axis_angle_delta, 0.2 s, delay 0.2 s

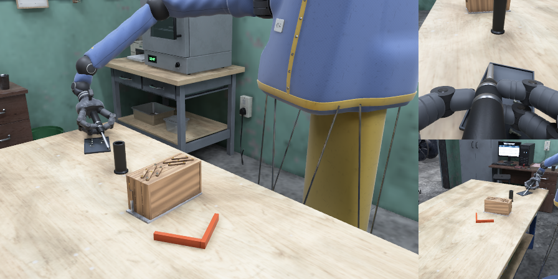R 712 -429 49, -11 88 -45, 99 11 -2, 16, tips 0 -24 159, 15 18 158, -15 11 160. Base. Camera 939 1100 593, -39 -85 -37, -91 41 0

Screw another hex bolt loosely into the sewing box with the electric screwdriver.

position: 0.0 0.1 0.0; rotation: 0.09 -0.91 0.41 16.1; gripper: 0.1; thumb: 0.0 1.1 -0.5; index: 0.0 -1.4 -0.7; middle: 0.0 -0.7 -0.5
base: 0.0 0.0 0.0
